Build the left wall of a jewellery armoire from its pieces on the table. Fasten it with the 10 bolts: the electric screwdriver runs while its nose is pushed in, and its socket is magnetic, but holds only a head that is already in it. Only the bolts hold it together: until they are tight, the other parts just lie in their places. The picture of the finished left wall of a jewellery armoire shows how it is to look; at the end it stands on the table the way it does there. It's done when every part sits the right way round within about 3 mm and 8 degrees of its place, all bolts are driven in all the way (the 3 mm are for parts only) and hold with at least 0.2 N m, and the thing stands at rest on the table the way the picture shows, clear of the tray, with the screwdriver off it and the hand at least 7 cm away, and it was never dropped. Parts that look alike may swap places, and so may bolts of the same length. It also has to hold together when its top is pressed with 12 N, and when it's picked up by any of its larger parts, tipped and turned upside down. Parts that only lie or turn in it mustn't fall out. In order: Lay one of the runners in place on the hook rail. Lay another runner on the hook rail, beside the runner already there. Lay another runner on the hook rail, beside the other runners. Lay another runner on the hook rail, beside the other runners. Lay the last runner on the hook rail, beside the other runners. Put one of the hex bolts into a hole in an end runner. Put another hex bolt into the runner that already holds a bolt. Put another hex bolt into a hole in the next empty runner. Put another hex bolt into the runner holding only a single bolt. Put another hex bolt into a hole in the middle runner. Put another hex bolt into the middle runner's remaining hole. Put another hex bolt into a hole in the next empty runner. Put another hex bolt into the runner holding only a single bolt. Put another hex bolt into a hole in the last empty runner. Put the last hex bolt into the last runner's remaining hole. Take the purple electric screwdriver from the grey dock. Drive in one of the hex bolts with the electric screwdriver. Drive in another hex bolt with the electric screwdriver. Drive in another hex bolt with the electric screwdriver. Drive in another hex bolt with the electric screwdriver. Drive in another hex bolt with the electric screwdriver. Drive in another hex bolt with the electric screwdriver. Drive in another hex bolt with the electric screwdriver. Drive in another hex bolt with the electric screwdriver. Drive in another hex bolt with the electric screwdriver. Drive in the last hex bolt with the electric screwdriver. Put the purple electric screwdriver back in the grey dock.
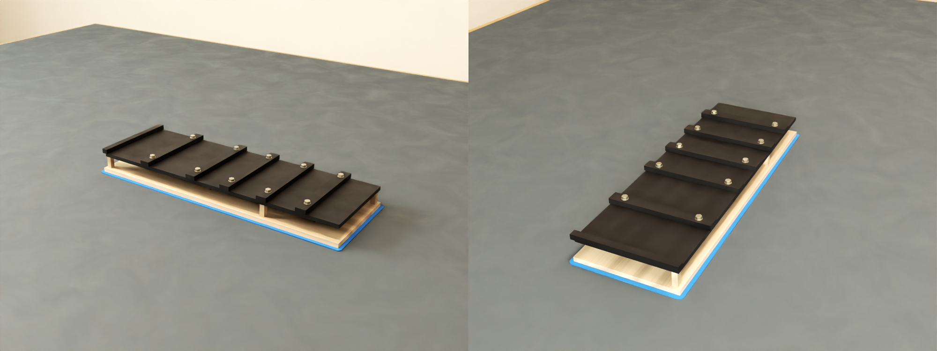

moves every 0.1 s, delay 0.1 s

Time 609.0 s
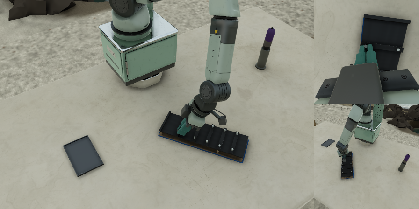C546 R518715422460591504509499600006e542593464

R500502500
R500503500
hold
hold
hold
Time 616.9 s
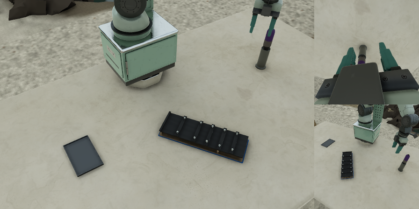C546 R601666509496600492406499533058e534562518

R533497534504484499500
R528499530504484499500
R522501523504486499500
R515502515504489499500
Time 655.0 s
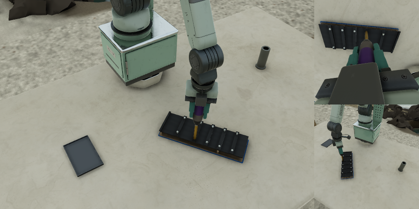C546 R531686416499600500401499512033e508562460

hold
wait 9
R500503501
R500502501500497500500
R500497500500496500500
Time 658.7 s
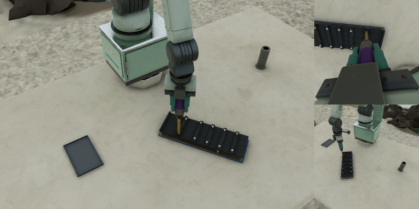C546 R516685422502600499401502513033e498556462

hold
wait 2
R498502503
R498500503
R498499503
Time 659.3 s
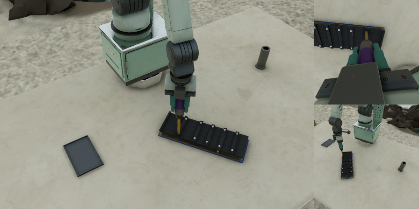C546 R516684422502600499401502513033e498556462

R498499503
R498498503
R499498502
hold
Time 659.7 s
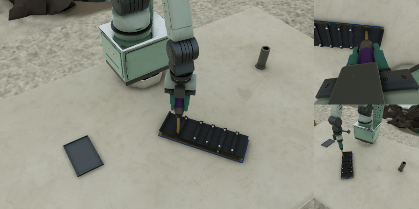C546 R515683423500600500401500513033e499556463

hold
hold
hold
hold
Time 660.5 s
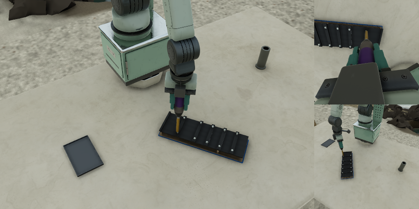C546 R515682423500600501401500513033e498555464

R500493496
R499493492
R498495489
R498497488
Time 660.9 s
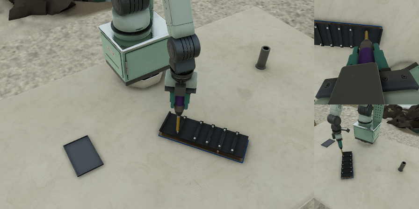C546 R515680421500600501401500513033e498555465

R499499492
hold
hold
hold
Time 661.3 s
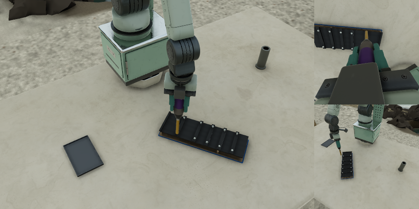C546 R515680418500600501401500513033e497555463

hold
hold
hold
R500499504
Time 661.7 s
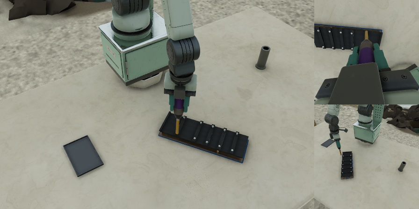C546 R515679418500600501401500513033e497555463

R501500510
R502503512
R502507511
R501507507
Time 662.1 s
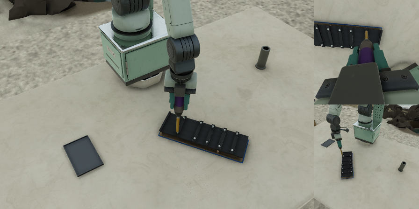C546 R515680421500600500401500513033e498555464

R500505502
R500504500
R501503499
R501502499
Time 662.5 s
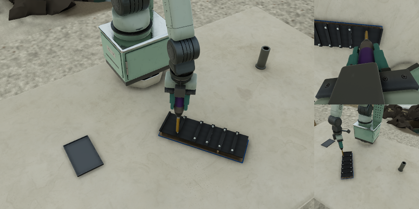C546 R515683423500600501401500513033e499556463

R499502499
R499503499
R499504500
R499505500
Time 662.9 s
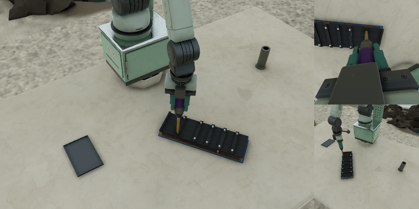C546 R516683422500600501401500513033e499556463

R499506500
R499506501
R499506501
hold
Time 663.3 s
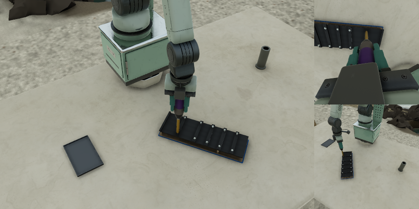C546 R515685422500600501401500513033e499557462

hold
hold
hold
hold
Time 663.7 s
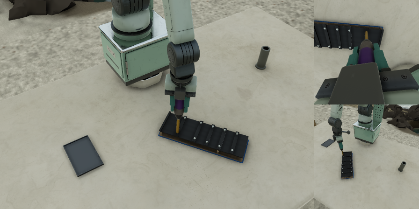C546 R515685422500600501401500513033e499557462

hold
hold
hold
R500504501
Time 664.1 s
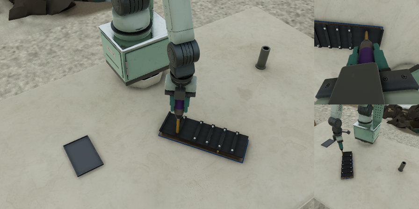C546 R515685422500600501401500513033e499557462

hold
R499504501
R499504500
hold
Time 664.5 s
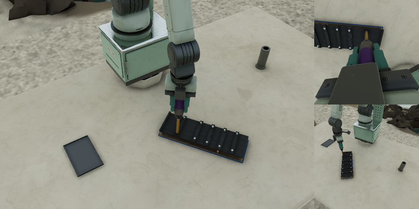C546 R515685423500600501401500513033e499557462

hold
R499504501
hold
R500505501
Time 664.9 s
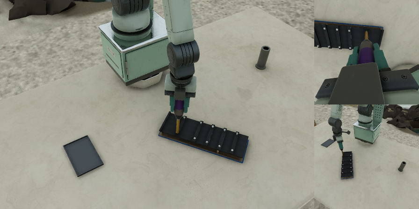C546 R515685422500600501401500513033e499557462

hold
R499504500
hold
R499504500500501500500
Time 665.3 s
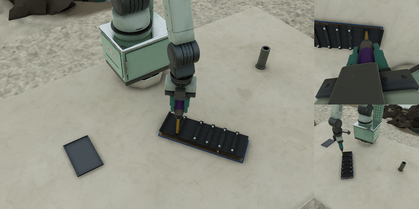C546 R515685422500600501401500513033e499557461

R499504501
R500504501
hold
R500504501
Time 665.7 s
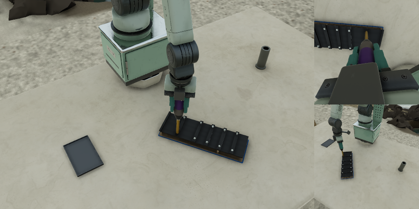C546 R515686423500600501401500513033e499557461

hold
hold
hold
hold
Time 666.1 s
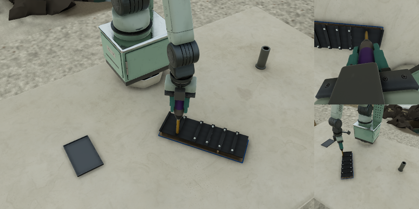C546 R515686423500600500401500513033e499557462

hold
hold
hold
hold
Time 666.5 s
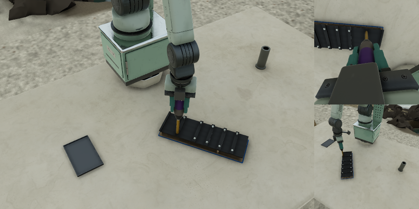C546 R515686423500600500401500513033e500557462

hold
hold
hold
hold
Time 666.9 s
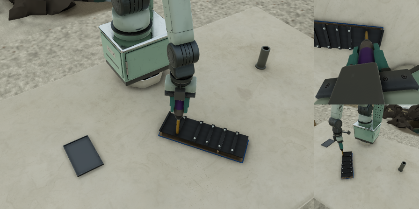C546 R515686423500600500401500513033e499557461

hold
hold
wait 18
R500503501500499500500
R500503500500497500500
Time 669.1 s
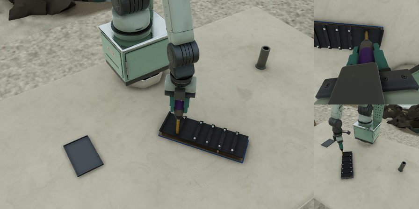C546 R515686423500600500401500513033e499557461

R500499500500496500500
R500489501500496500500
R501481505
R506481516
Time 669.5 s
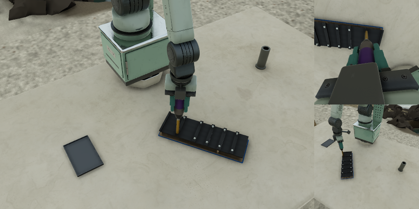C546 R515684423500600500400500509033e499556463

R512487527500502500500
R514495534501503500500
R513501533501503500500
R511506526500503500500
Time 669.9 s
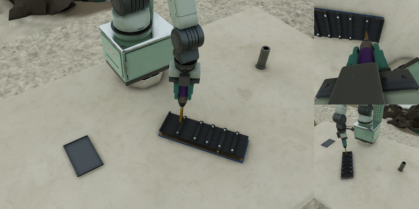C546 R519679433500600500401500510033e499551471

R508509516
R505508507
R502505502
R500503500
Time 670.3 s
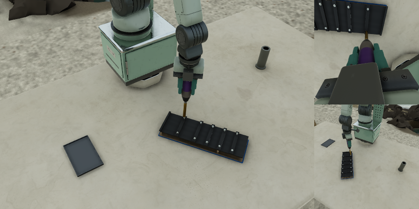C546 R523682440500600500401500513033e503552473

R499502499
R499502500
R500502500
R500503500
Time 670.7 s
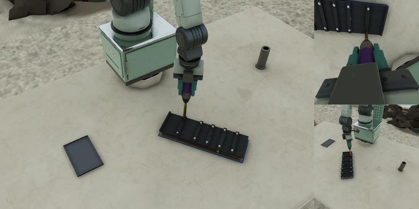C546 R523683440500600500401500513033e503552472

R500504500
R500505500
R500505500
R500504500
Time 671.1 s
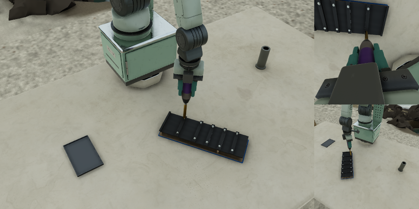C546 R523684440500600500401500513033e504553471

R500505500
hold
hold
hold
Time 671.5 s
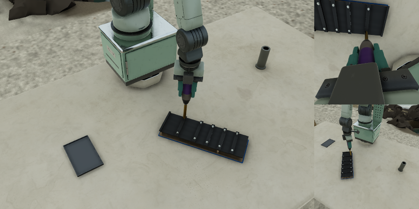C546 R523685440500600500401500513033e504553471

hold
hold
hold
hold
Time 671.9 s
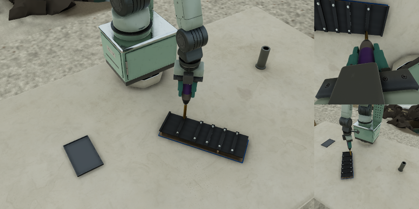C546 R523685440500600500401500513033e504553471

hold
hold
R499504500
hold
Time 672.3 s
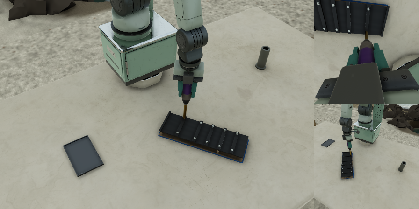C546 R523685440500600500401500513033e504553471

R500504501
hold
hold
R499504501
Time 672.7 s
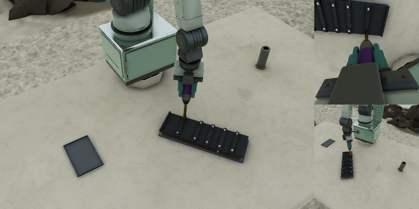C546 R523685440499600500401499513033e505553471

hold
R499505501
hold
R500504500
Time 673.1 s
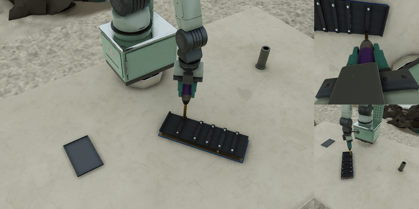C546 R523686440500600500401500513033e504553471

hold
R499504500
R499504501
hold
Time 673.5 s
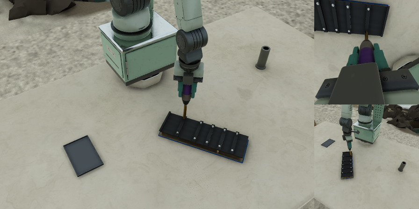C546 R523686440500600500401500513033e504554471

hold
R499504500
hold
hold
